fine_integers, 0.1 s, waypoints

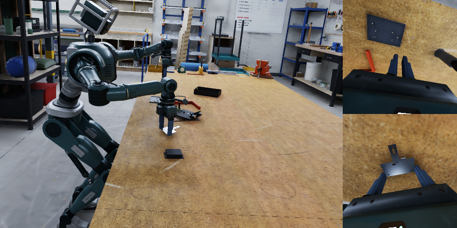R 450 -391 22, 0 1 -100, 43 -90 -1, 77. L 439 270 142, 0 0 -100, 0 100 0, 12. Base. Camera 420 -1716 511, 4 95 -30, 100 -2 6
44963,-39093,2172,-30525,-6893,33,7732,43948,27038,14186,-12,31408,-69,1209,0,0,0

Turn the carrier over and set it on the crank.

44808,-35580,6647,-29323,-6000,-151,6975,43930,26973,15935,-60,31399,-106,1209,0,7,-3
